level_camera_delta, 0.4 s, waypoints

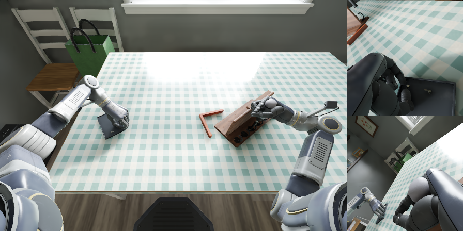R 290 414 343, -99 5 -15, -15 -2 99, 0, tips 16 21 124, 21 27 114, 6 40 75, -10 38 74, -22 37 73. L -255 597 371, 3 98 -19, -93 9 35, 2, tips 17 -34 106, 18 -60 107, 6 -43 74, -9 -40 65, -22 -39 59. Base. Head 0 53. Camera 598, 0 80 60, 100 0 0

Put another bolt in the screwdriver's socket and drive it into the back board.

R498501501499500500500t508527493i503485487m500501497r500502493l501503486 L500503499500498500502t500500500i499496503m500500500r500500500l500500499 B500501500
